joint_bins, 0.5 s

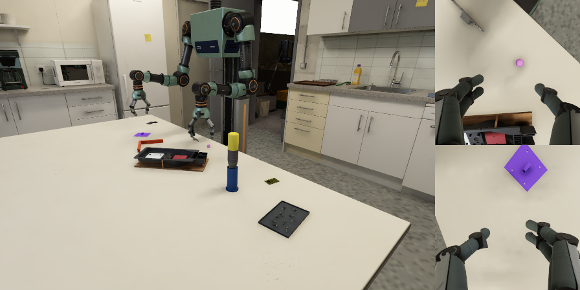R joints 7 10 95 10 -102 1, 454 -291 873, 0 0 -100, 100 0 0, 60, tips 0 -39 145, 12 38 147, -12 39 147. L joints -11 4 108 4 -96 -55, 358 258 838, 1 -1 -100, -55 83 -1, 87, tips 0 56 146, 12 -48 147, -12 -49 147. Torso joints 834. Base. Camera 1041 1230 1221, -59 -73 -35, -78 63 0

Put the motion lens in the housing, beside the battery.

128 128 127 128 128 128 122 128 128 128 128 128 128 128 128 128 107 134 118 134 159 118 102 128 117 122 128 140 116 128 143 115 128 128 128 128
